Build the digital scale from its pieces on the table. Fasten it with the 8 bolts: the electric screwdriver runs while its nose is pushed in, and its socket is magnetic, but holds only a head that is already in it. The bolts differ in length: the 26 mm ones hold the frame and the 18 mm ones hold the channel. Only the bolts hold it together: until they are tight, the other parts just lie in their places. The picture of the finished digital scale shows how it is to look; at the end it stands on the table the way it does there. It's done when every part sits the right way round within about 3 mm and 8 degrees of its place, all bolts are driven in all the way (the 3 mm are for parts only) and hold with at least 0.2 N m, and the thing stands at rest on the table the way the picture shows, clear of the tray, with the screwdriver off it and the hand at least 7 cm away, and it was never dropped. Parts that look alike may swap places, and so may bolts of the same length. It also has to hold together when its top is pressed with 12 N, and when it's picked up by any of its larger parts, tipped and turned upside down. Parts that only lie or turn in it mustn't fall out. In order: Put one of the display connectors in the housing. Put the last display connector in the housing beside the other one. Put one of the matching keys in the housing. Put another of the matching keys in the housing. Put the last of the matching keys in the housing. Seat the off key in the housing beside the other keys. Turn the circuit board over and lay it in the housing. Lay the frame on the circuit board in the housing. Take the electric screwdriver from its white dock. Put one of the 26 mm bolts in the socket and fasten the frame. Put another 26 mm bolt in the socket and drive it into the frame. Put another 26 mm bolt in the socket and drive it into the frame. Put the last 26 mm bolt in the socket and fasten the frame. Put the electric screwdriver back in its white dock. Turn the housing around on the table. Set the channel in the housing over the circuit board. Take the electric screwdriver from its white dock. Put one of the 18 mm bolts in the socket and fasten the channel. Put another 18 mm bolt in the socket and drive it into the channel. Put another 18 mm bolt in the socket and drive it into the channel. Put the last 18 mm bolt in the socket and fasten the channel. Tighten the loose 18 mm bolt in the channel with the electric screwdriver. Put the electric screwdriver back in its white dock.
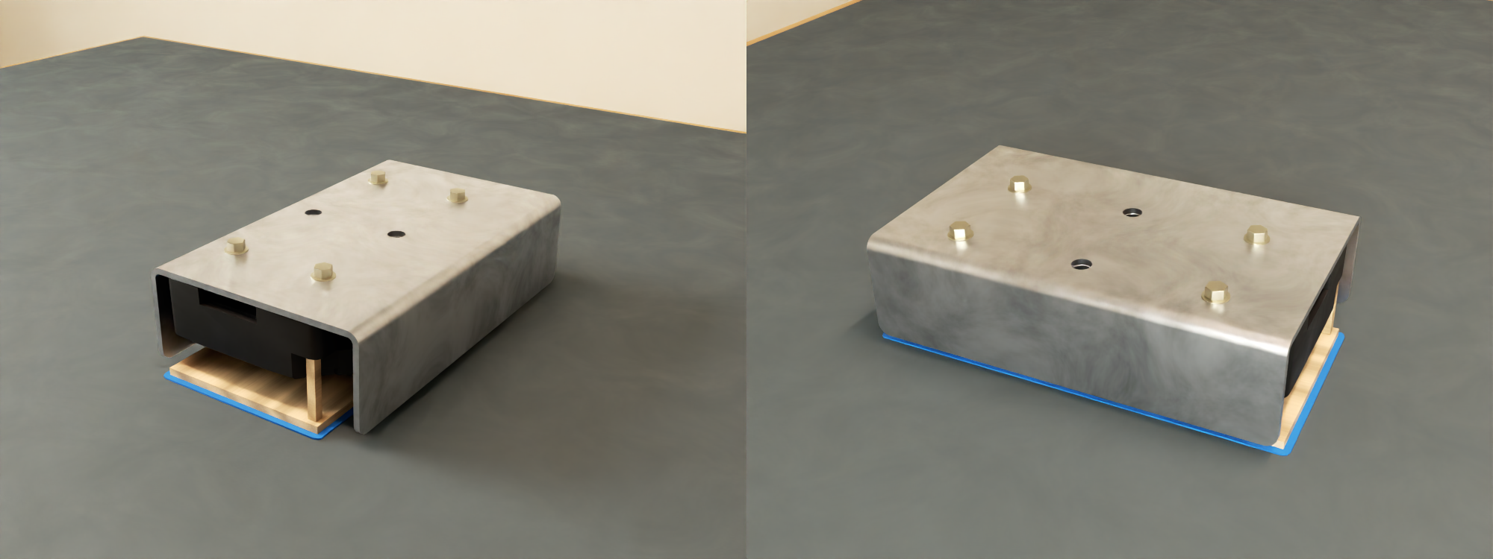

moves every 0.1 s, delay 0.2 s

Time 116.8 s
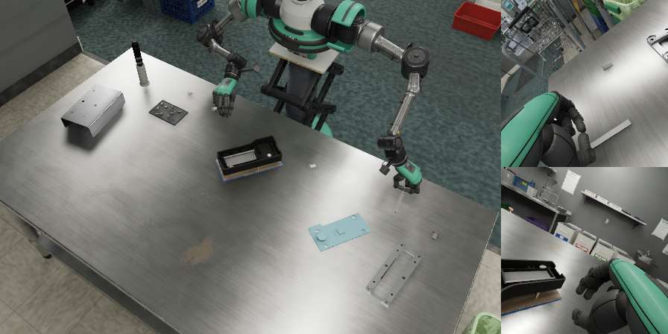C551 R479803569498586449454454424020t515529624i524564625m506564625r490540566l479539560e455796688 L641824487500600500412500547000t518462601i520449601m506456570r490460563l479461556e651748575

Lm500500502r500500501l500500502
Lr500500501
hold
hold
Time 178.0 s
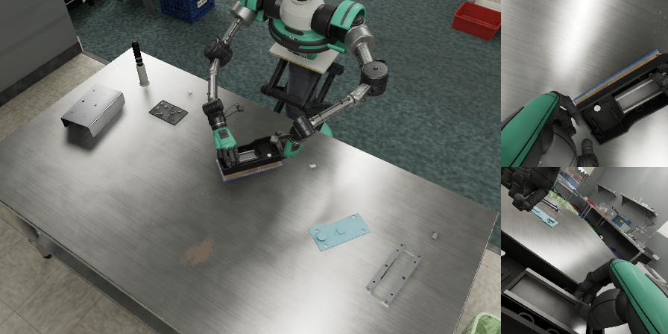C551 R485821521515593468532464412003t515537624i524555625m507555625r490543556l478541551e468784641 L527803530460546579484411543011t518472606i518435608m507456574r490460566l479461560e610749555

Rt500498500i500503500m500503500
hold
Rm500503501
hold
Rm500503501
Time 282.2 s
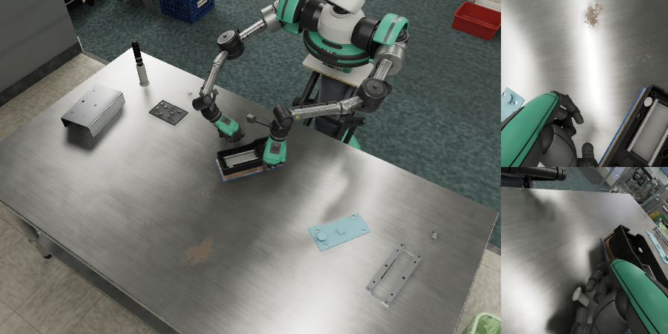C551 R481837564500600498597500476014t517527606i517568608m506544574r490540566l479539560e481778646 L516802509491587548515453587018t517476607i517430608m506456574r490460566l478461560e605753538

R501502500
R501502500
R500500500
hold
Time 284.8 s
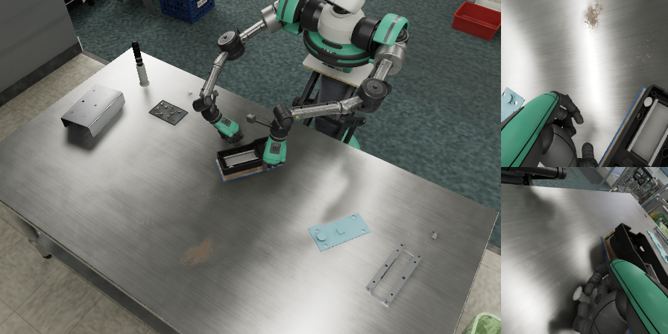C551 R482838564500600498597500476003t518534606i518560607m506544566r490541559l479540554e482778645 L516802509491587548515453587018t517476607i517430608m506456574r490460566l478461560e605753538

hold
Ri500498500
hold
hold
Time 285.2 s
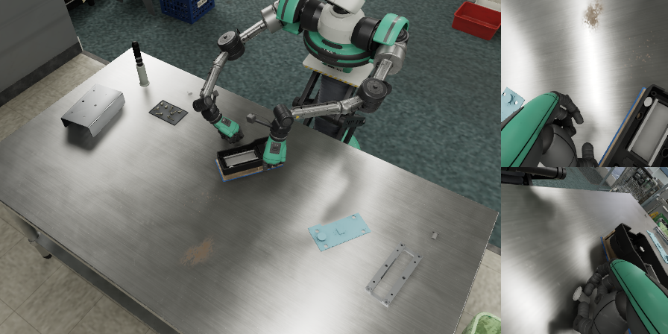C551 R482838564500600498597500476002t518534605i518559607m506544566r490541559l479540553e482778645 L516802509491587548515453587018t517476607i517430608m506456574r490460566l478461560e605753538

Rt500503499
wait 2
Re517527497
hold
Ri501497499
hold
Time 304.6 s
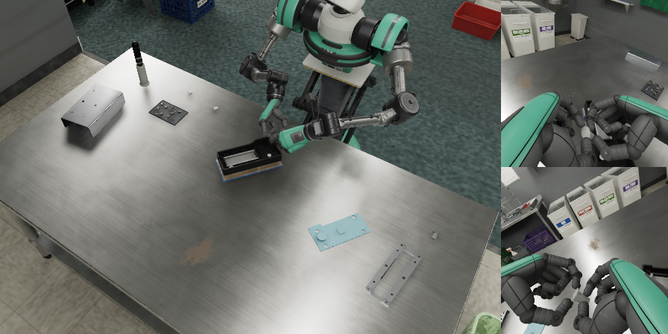C551 R528780515548551429414515452001t518535606i518559607m506544566r490541559l479540553e505797631 L528777513474572564588490546007t518469606i518437608m506456568r490459561l479460555e633764533

hold
Ri500498500 L501499500
hold
Lt500498500i500502499
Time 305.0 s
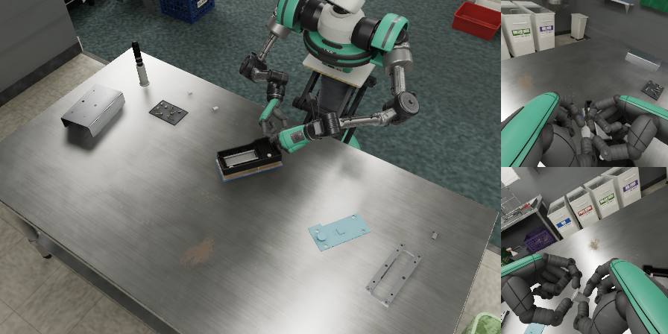C551 R528780514548551429414515452001t518535606i518559607m506544566r490541559l479540553e505797631 L528777513475572564588490546007t518469606i518438608m506456568r490459561l479460555e633763533

hold
hold
Rt501503498 Li500502499
hold
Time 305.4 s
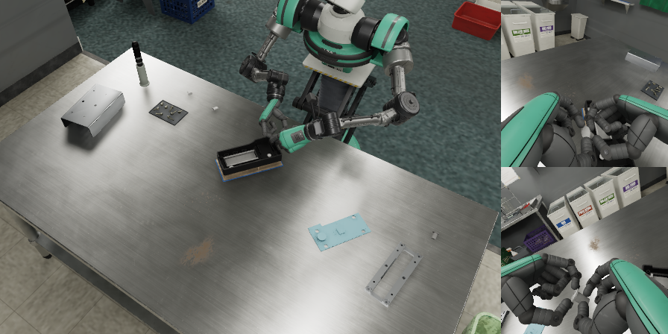C551 R528780514548551429414515452001t518535606i518559608m506544566r490541559l479540553e505797631 L528777513475572564588490546006t518469606i518438608m506456568r490459561l479460555e633764533

hold
hold
hold
hold
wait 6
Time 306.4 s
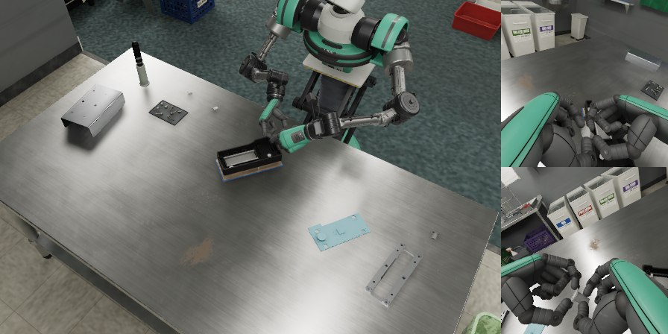C551 R528780514548551429414515452001t518535606i518559608m506544566r490541559l479540553e505797631 L528777513475572564588490546006t518469606i518438608m506456568r490459561l479460555e633763533

Lt499498499
hold
hold
hold
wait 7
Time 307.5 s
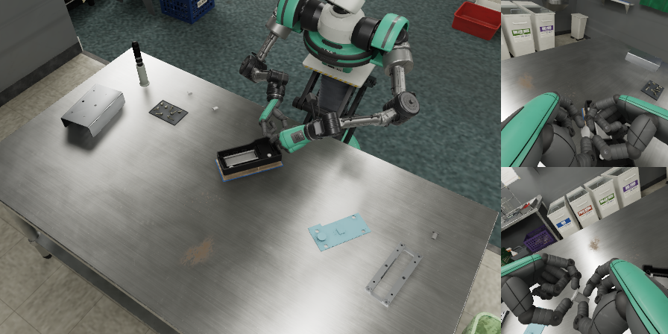C551 R528780514548551429414515452001t518535606i518559608m506544566r490541559l479540553e505797631 L528777513475572564588490546006t517468606i518438608m506456568r490459561l479460555e633763533

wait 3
Ri500498499
Rt500502499i500499499
R500500501t500501500i500499500
Rt500499500i500501500
Rt500498500i500502500
Rt500497500i500503500
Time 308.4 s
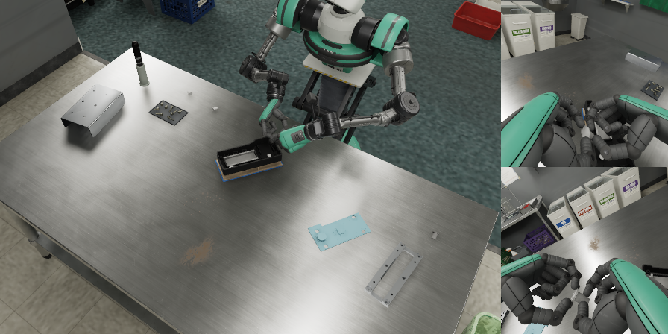C551 R528780515548551429414515452001t518535607i518559608m506544566r490541559l479540553e505797631 L528777513475572564588490546006t517468606i518438608m506456568r490459561l479460555e633764533

Rt500494500i499506500m500500502r500500502l500500502
Rt499492500i499508500m500500505r500499504
Ri499506500m500500506r500499505
Rm500500505r500499504l500500502
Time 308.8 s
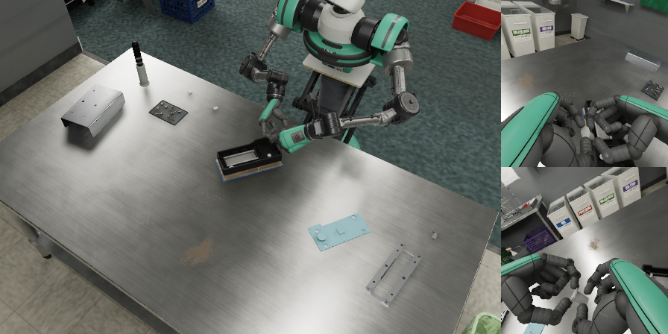C551 R528780515548551429414515452011t518529606i518566608m506544569r490541561l479540555e505797631 L528777513474572564588490546006t517468606i518438608m506456568r490459561l479460555e633763533

hold
R500499501r500500502l500500502
R500499502m500500501l500500502
R497497505l500499503
R493493511
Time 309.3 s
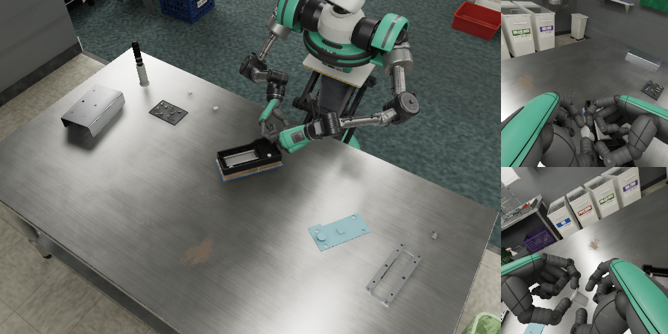C551 R528780515548551429414515452015t517526606i517569608m506543573r490540566l478540557e505797631 L528777513474572564588490546006t517468606i518438608m506456568r490459561l479460555e633763533

R489490518501499500500e487497512
R485490523502497499500
R481498529505493498500 L497502503498500500500
R479512535511486496500 L490509509494501501500
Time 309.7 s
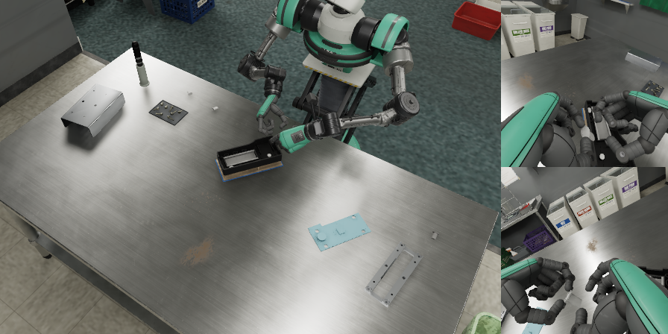C551 R524777521549551430414515451015t517526606i517569608m506543574r490540566l478539560e500796636 L528777513474572564588490546006t517468606i518438608m506456568r490459561l479460555e633764533

R479521537515482495500 L482517516488502502500
R480522536515481494500 L475524523482502503500
R482522534514482494500 L471529527479501504500
R483522532513482495500 L469531528478502504500e492508503
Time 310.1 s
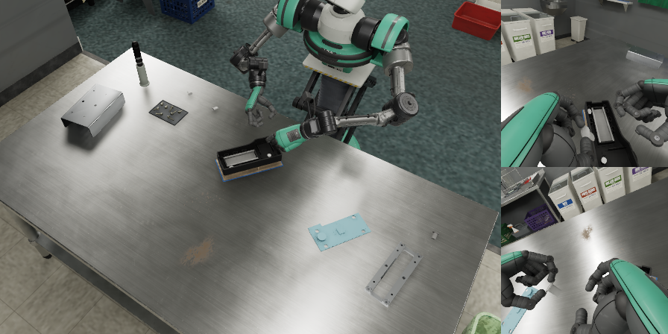C551 R516783536564558451427529439015t517526606i517569608m506543574r490540566l478539560e491794648 L522783518474580555589498546006t517468606i518438608m506456568r490459561l479460555e632766533

R483522531514482495500 L468530528478502504500
R481522532514482495500 L466530528478502504500
R481521532514483495500 L467531528478502504500
R482521531513484495500 L469532527479502504500
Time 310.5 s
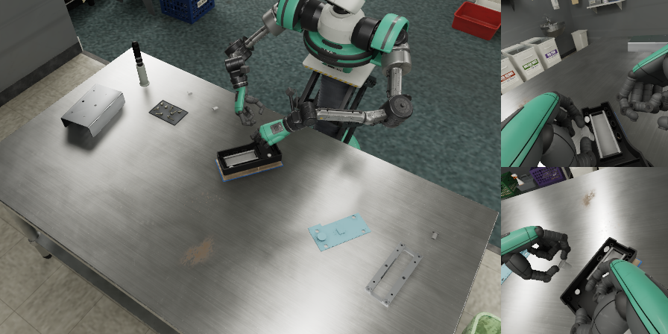C551 R508793551578560482447548430015t517526606i517569608m506543574r490540566l478539560e487791655 L508797529471592527590516540006t517468606i518438607m506456568r490459561l479460555e626770535

R486518526511486496500 L476531522484501503500
R490514519509489497500 L487527512491500502500
R494509511506493499500 L497520504
R498504504 L500510501
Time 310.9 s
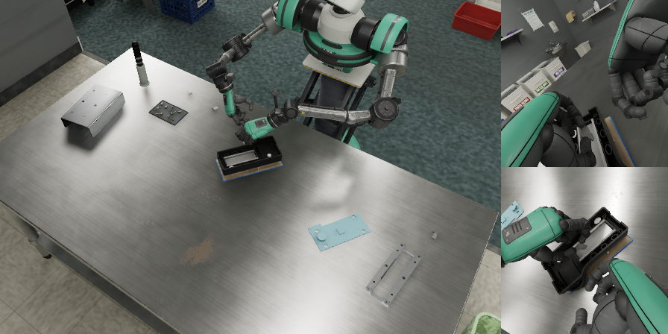C551 R501801565583555510467563430015t517526606i517569608m506543574r490540566l478539560e485788656 L496810538468595503590529532006t517468606i518438607m506456568r490459561l479460555e619777540

hold
R500500501500500500500
hold
hold
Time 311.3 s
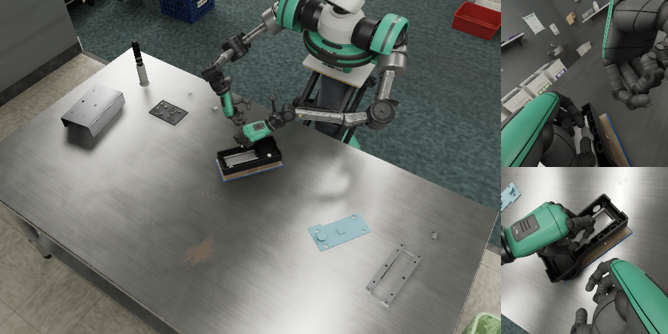C551 R500803567583554516470566431015t517526606i517569608m506543574r490540566l478539560e485788655 L496814538467594502590531531006t517468606i518438607m506456568r490459561l479460555e619778540

Lt501498499
hold
R501499500 Li500502500
hold
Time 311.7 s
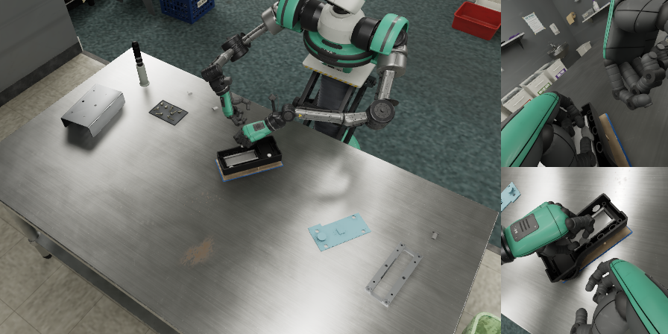C551 R500803567583554516470566431015t517526606i517569608m506543574r490540566l478539560e485788656 L496814538467594502590531531006t517468606i518438607m506456568r490459561l479460555e619778540

hold
Lt500499500
hold
Lt500498500i500503499
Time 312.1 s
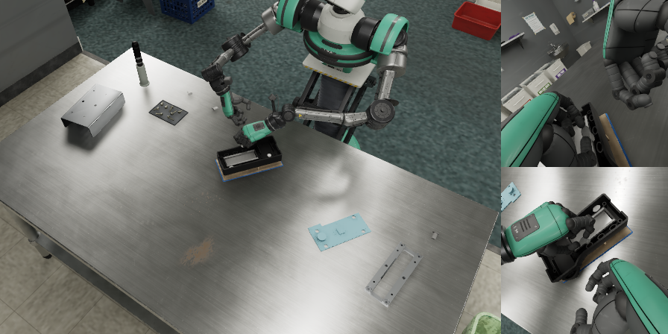C551 R500803567583554515470566431015t517526606i517569608m506543574r490540566l478539560e485788655 L496814538467594502590531532005t517468606i518438608m506456568r490459561l479460555e619778540

hold
hold
hold
hold
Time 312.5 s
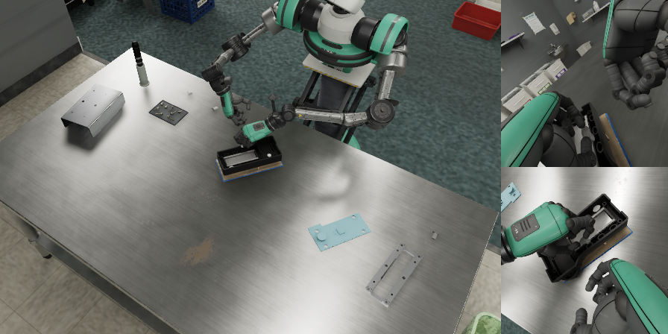C551 R500803567583554515470566431015t517526606i517569608m506543574r490540566l478539560e485788655 L496814538467594502590531532006t517468607i518439608m506456568r490459561l479460555e619778540

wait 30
L501502500500501500500
L501507500500504499500
L502511500500505499500
L501510500
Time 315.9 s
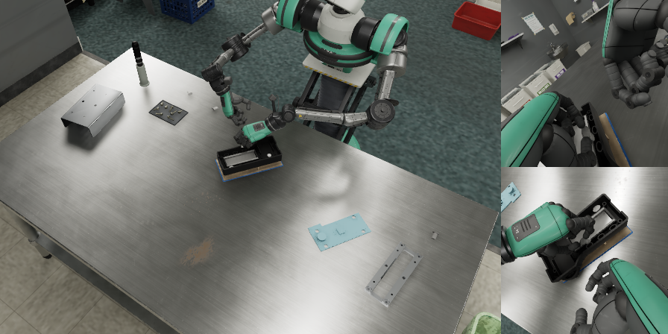C551 R500803567583554515470566431015t517526606i517569608m506543574r490540566l478539560e485788655 L496816538468595503591530529006t517468607i518439608m506456568r490459561l479460555e619778540

L500508500e500499500
L500505501
R500500500 L501502501
L502501501
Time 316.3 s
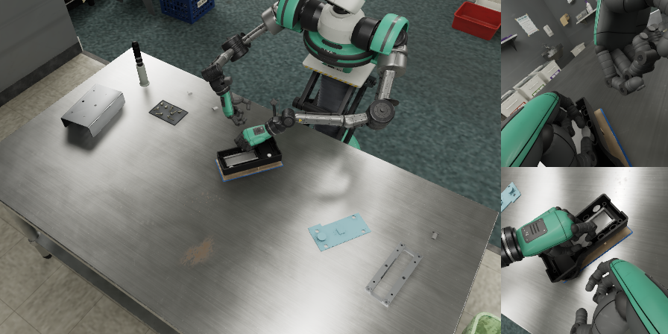C551 R500803567583554515470566431015t517526606i517569608m506543574r490540566l478539560e485788656 L496820538468595503592530527006t517468607i518439608m506456568r490459561l479460555e619778540

L502501500
L502501500
L502500501500500499500
L502500501500500498500
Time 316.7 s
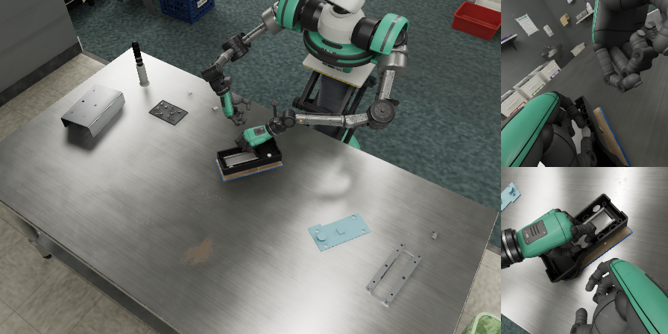C551 R500803567583554515470566431015t517526606i517569608m506543574r490540566l478539560e485788655 L497820538468595503592530527006t517468607i518439608m506456568r490459561l479460555e619778540

L501501500501500497500
L499501499502500494500
L498500499502500492500
L498500499503500491500t500499499i500502499
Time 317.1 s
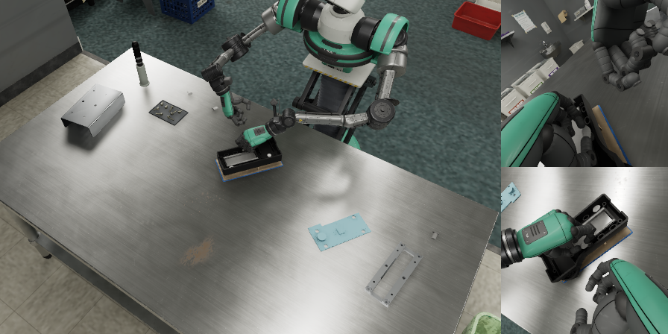C551 R500803567583554515470566431015t517526606i517569608m506543574r490540566l478539560e485788655 L497821538473596505593524527003t517467606i518440608m506456568r490459561l479460555e618777540

L498500500503500491500
L501499500498500504500
hold
Lt500499500
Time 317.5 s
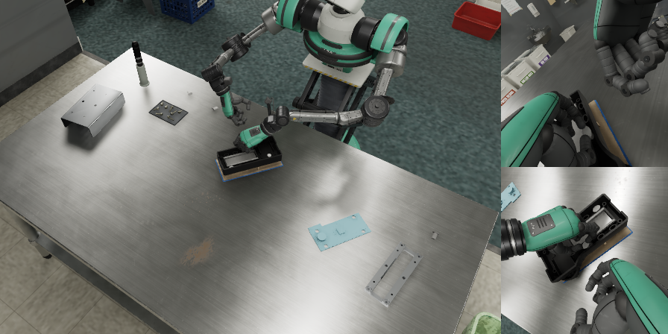C551 R500803567583554515470566431015t517526606i517569608m506543574r490540566l478539560e485788655 L497821538479598506594518528002t517466605i518440607m506456568r490459561l479460555e615775540

hold
L500500501i500502499
hold
Lm500500501l500500501
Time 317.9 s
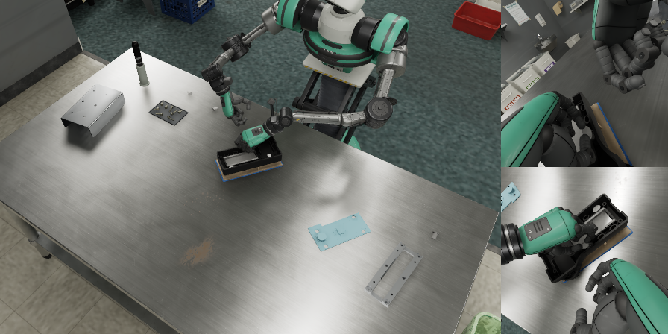C551 R500803567583554515470566431015t517526606i517569608m506543574r490540566l478539560e485788655 L497821538476597505594521528001t517465605i518441607m506456568r490459561l479460555e616776540

Lt500503501i500498500m500500502r500500502l500500502
Lt500507502i499494500r500502503l501501503
Lt500509502i499492500m500500502r500501505l501501503
Li499493500m500500502r500501503
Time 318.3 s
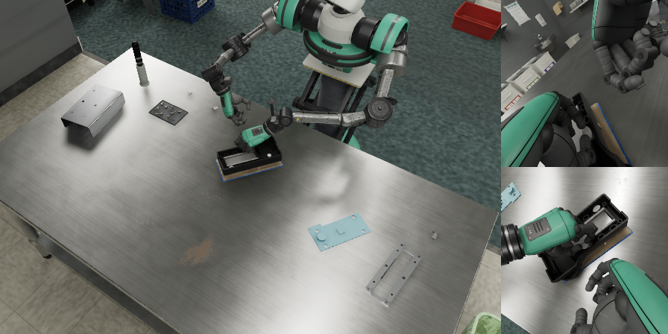C551 R500803567583554515470566431015t517526606i517569608m506543574r490540566l478539560e485788655 L497821538476597505594521528005t517468606i518438607m506457570r490459563l479460557e616776540

Lt500503500i499495501m500500504r500500502l500500502
Lt500501499
Lt500500499
hold
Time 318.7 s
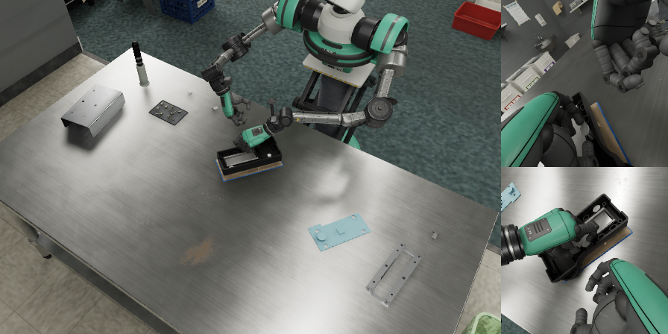C551 R500803567583554515470566431015t517526606i517569608m506543574r490540566l478539560e485788655 L497821538477597505594521528014t517474607i517433607m506457574r490460566l479461560e616776540

Li500497501
hold
Li499496501
L500498500
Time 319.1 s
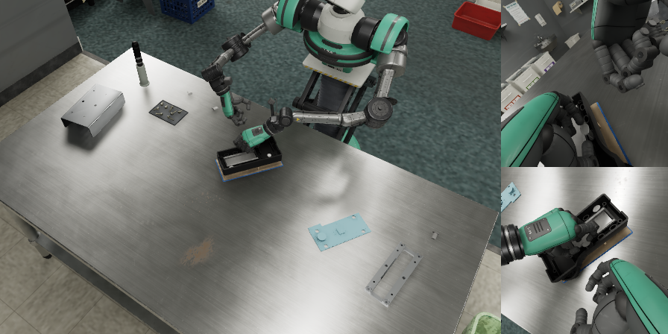C551 R500803567583554515470566431015t517526606i517569608m506543574r490540566l478539560e485788655 L497821538476597505594521528014t517474606i518433607m506457574r490460566l479461560e616776540

L500494500i499497502
L500488500
L500483501
L500479501i500501500
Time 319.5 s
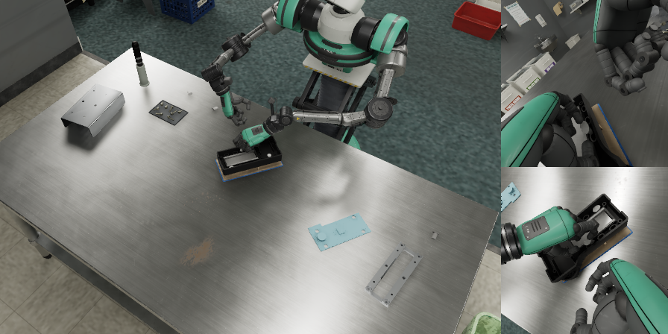C551 R500803567583554515470566431015t517526606i517569608m506543574r490540566l478539560e485788655 L497818538476597505594521528015t517474606i517429609m506457574r490460566l479461560e616775540

L500479500i500502499
L500483500i500502499
L501492500i500502499
Li500502499
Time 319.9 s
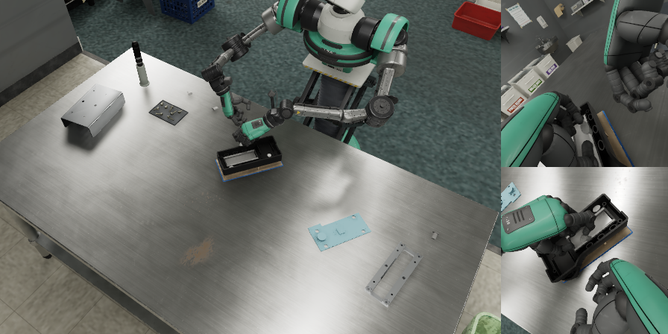C551 R500803567583554515470566431015t517526606i517569608m506543574r490540566l478539560e485788655 L497810539476597505594521528015t517474606i517431608m506457574r490460566l479461560e616772538

hold
L500499500
hold
hold
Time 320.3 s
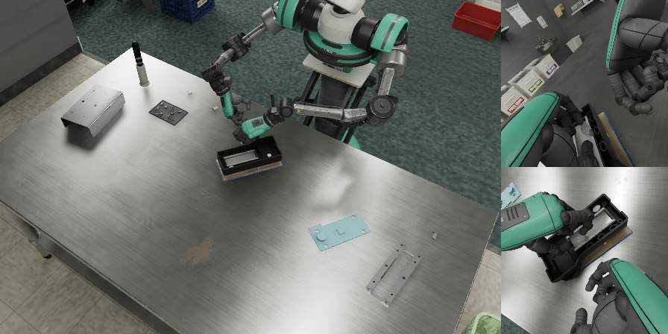C551 R500803567583554515470566431015t517526606i517569608m506543574r490540566l478539560e485788655 L497809539476597505594521528014t517474606i517433608m506457574r490460566l479461560e616772538

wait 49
Li500500501
hold
hold
hold
Li500500499
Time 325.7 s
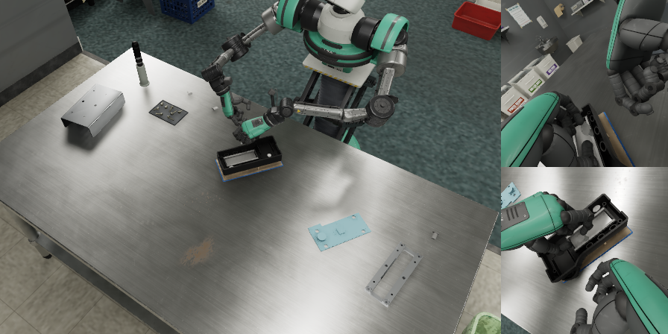C551 R500803567583554515470566431015t517526606i517569608m506543574r490540566l478539560e485788655 L497809539476597505594521528014t517474606i517432609m506457574r490460566l479461560e616772538

hold
hold
hold
hold
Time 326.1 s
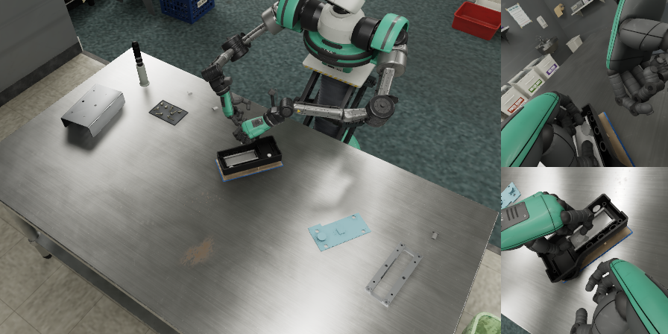C551 R500803567583554515470566431015t517526606i517569608m506543574r490540566l478539560e485788655 L497809539476597505594521528014t517474606i517432608m506457574r490460566l479461560e616772538

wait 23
Li500501500
hold
hold
hold
hold
hold
Li500499500
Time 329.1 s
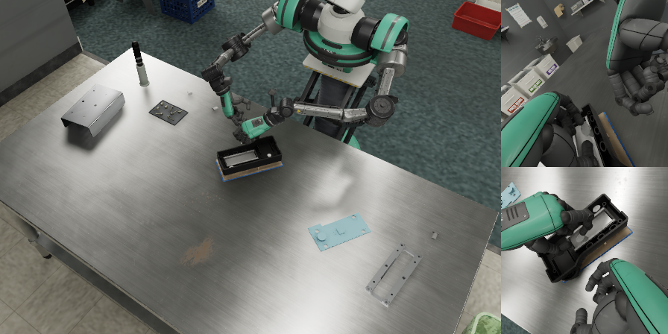C551 R500803567583554515470566431015t517526606i517569608m506543574r490540566l478539560e485788655 L497809539476597505594521528013t517474606i517433608m506457574r490460566l479461560e616772538

hold
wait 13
Li500501500
hold
hold
